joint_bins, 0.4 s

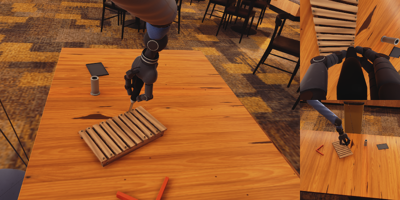R joints 86 28 -112 94 -57 7 37, 732 -44 167, -13 24 -96, -47 84 28, 17, tips 0 -19 175, 15 23 177, -15 18 177. Torso joints 893. Base. Camera 592 -812 708, 20 79 -58, 98 -18 10

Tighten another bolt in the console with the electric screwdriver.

127 123 128 125 125 129 131 3 128 128 128 128 128 128 128 128 128 128 128 128 128
